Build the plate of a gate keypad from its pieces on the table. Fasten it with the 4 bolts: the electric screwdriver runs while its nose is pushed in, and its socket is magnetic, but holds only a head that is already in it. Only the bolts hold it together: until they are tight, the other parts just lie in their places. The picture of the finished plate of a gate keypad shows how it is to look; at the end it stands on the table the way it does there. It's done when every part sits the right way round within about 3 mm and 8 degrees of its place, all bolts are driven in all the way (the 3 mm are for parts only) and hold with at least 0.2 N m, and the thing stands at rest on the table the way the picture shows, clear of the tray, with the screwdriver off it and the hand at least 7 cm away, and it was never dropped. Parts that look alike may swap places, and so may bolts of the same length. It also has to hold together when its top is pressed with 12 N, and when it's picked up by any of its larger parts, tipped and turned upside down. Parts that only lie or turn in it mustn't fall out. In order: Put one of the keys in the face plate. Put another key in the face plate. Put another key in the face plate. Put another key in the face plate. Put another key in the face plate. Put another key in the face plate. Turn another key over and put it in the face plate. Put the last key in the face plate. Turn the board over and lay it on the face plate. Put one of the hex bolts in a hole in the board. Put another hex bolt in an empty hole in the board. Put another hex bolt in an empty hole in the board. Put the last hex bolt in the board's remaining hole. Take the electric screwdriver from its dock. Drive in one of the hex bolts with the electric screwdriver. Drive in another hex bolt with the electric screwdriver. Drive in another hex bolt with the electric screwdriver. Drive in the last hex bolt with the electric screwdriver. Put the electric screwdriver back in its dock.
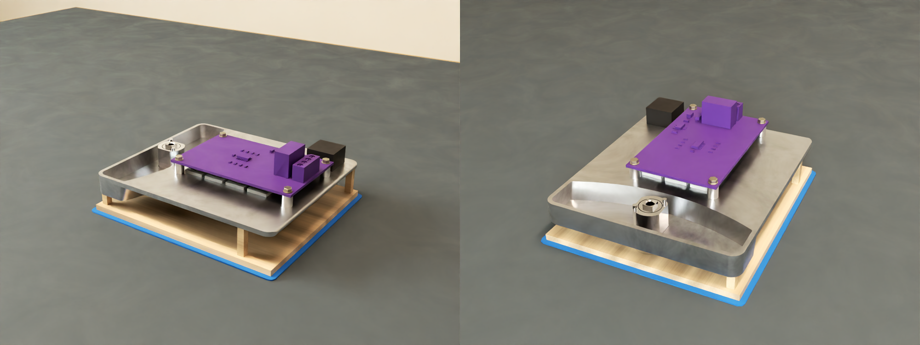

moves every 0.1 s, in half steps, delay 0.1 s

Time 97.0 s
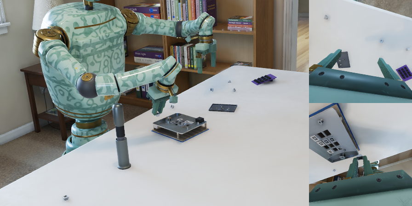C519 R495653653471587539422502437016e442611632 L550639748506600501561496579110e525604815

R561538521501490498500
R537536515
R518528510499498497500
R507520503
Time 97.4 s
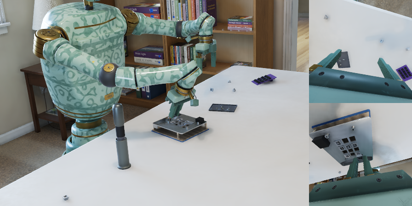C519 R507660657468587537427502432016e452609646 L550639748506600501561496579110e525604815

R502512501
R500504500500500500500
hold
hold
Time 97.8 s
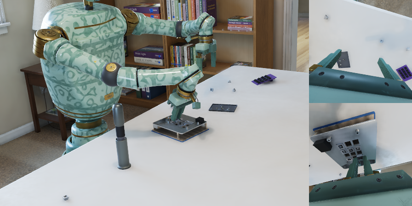C519 R508662657469587537427503432016e453609648 L549639748506600501561496579110e525604815

hold
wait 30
R500500500
R500504500
R500508500
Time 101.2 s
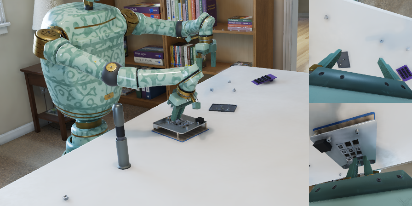C519 R508662657469587537427503432016e453609648 L549638748506600501561496579110e525604815

R500508500
R500508500
R499508502
R499508502
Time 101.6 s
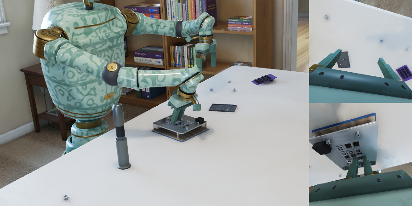C519 R508665657469587537427503432016e453610649 L549638748506600501561496579110e525604815

R498508499498500499500
R498508499
R500508500
R499506502
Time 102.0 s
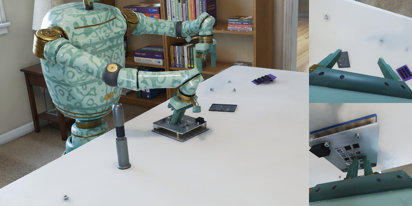C519 R508667657469588537427503432016e453610650 L549638748506600501561496579110e525604815

R500498500
hold
hold
hold
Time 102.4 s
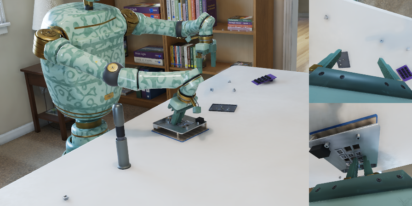C519 R508667657469588537427502432016e453610650 L549638748506600501561496579110e525604815

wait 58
R497500501500500500514
R497500501500500500506
hold
hold
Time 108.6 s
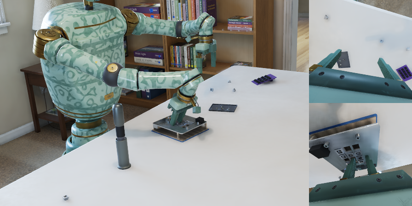C519 R507667657469588537427502432022e453611649 L549638748506600501561496579110e525604815

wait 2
R500496500
R500492500
R497480497501498498500
R490466487
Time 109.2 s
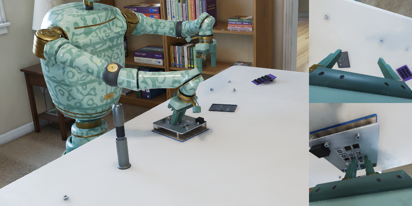C519 R508665657469588537427503432022e453610648 L550639748506600501561496579110e525604815

R477450477499494497504
R460432470499488497500
R441430471499484497500e450468412
R421440476498484499500e436458404
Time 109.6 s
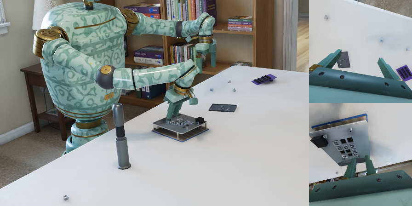C519 R502654652469589534432504427026e444607634 L550639748506600501561496579110e525604815

R405460484500482500500e427462411
R395478491500480500500
R391490496500480500500
R389498497500480500500
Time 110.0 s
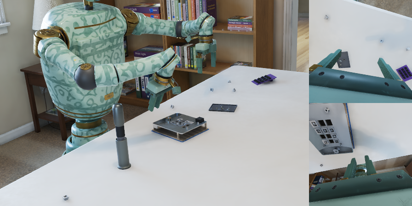C519 R482646649467590528442504418026e427603617 L549639748506600501561496579110e525604815

R390500493500480500505
R394500488500480500500
R395500482500478500500e417482465
R393502475499476502500
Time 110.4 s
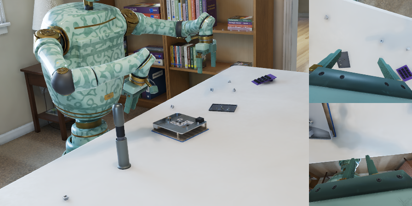C519 R459646647465591522455504411031e408601608 L549639748506600501561496579110e525604815

R395500467499478502500
R398496458499478502500
R406496446499476502500
R412498435499476502500
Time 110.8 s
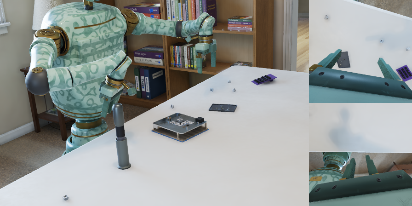C519 R437646639462591514471503404031e387598605 L549638748506600501561496579110e525604815

R422500426499476502504
R431498417499476502500
R446498410499476502500
R461498401499476502500
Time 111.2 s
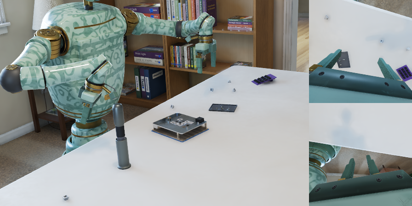C519 R422646624460591508488503401035e369594606 L549638748506600501561496579110e525604815

R474498396497478501500
R484498394497478503500
R494498394497476503503
R504500391497476503500
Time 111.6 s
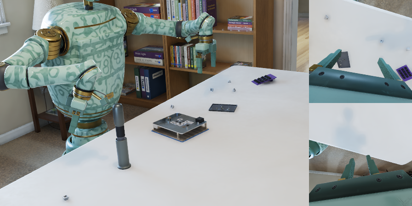C519 R417646602458591500505503400035e365593607 L549638748506600501561496579110e525604815

R514502393498478504495
R521502398498478504500
R525500398497478501500
R528500397497478501500
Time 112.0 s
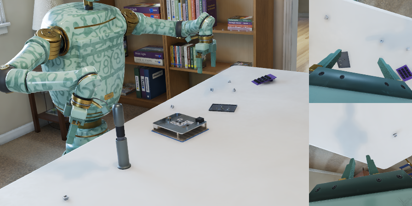C519 R420646580457590494521503402033e372597606 L549638748506600501561496579110e525604815

R527506399497480503500e560524497
R521520398497480503500
R508538404497480503500
R493562417496480505500
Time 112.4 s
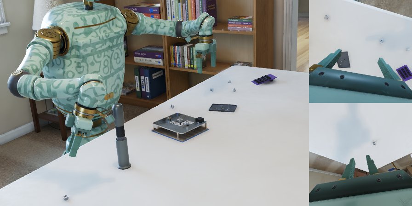C519 R425649558457589488534503406033e385604606 L549639748506600501561496579110e525604815

R484570435496482505500
R481568453497484503500
R481556468496488500500
R486542481496492500500
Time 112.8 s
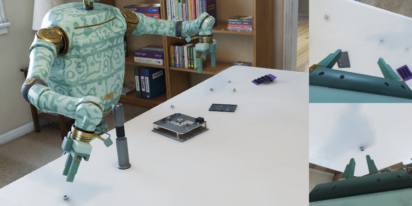C519 R422663546456588482545504411033e391609608 L549638748506600501561496579110e525604815

R491526490
R496516494
R497506497
hold
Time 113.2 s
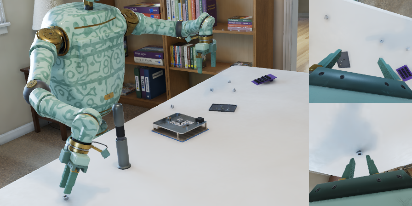C519 R420669544456588480547503412033e391611608 L549638748506600501561496579110e525604815

hold
hold
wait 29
R500502500500498500500
R497506501500496500500
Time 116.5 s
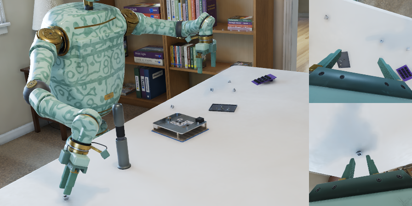C519 R420669544456588479547503412033e391611608 L549638748506600501561496579110e525604815

R496512500500494500500
R496518500500490500500
R496518500500490500500
R496512500500492500500
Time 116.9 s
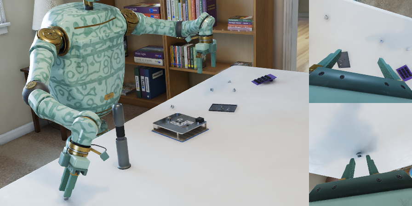C519 R419672544457588477552503415033e389612609 L549638748506600501561496579110e525604815

R496506498
R497504501500498500500
R499502502
hold
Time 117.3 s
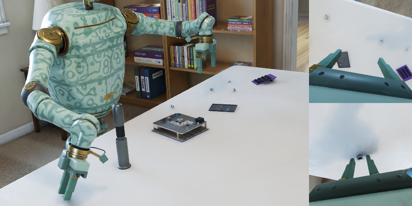C519 R419674544458588476554503416033e388612609 L549638748506600501561496579110e525604815

R500498500500500500496
hold
R500500500500500500496
hold
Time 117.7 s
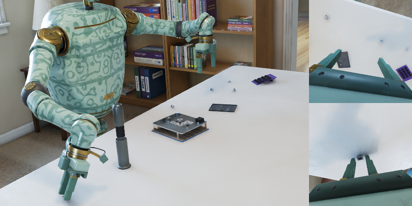C519 R419673544458588476555503416025e389612609 L549638748506600501561496579110e525604815

R499498502500500500496
hold
R498500499500500500496
R498500499
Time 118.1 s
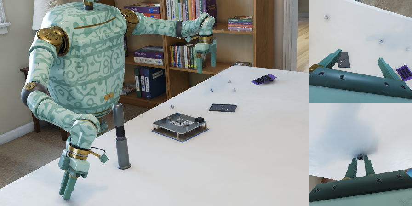C519 R419673544458588476555503416017e389612609 L549638748506600501561496579110e525604815

R500498500500500500496
R499498502
R499500502500500500496
hold
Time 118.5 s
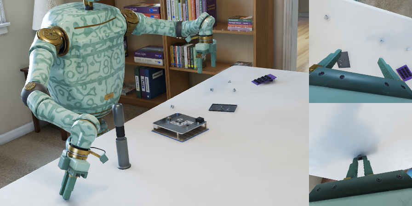C519 R419674544458587476555503416016e389612609 L549638748506600501561496579110e525604815

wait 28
R500498500
R502482505
R508458512
R513432521
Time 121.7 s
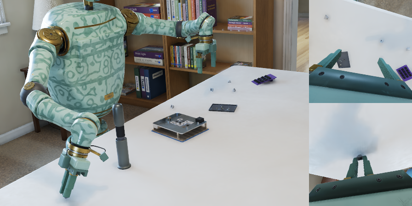C519 R420670545458587476555503416016e387611608 L549638748506600501561496579110e525604815

R516410528500498500500
R514406545
R509414562502498501500
R498434582
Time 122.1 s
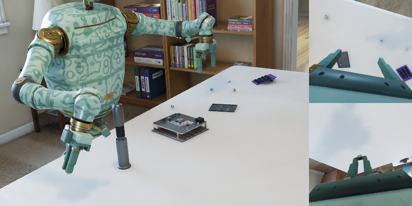C519 R423651554459587474557502418016e380605607 L549638748506600501561496579110e525604815

R488454597502500501500
R478476606502498501500
R472492610
R472500610504500500500
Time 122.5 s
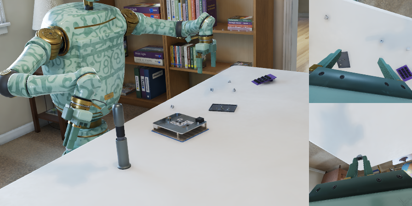C519 R419645576460587473558501419016e367598607 L549638748506600501561496579110e525604815

R476500609504498500500
R481502609504498502500
R487502609
R497502611502498501500
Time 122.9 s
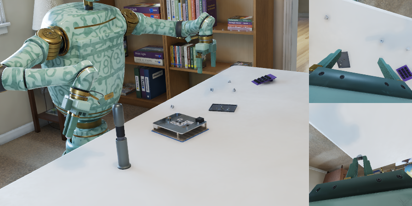C519 R416645600460587473559502420016e362594608 L549638748506600501561496579110e525604815

R509502614e538490488
R521502615504498502500e567484480
R534500610504498502500e594478478
R548500604502498501500e618470482
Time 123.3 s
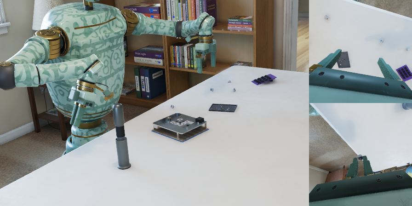C519 R420645623460588472561503421016e375591604 L549638748506600501561496579110e525605815

R556496599500498500500e638462492
R569496589502496501500e645462506
R582498580
R592498564503498499500
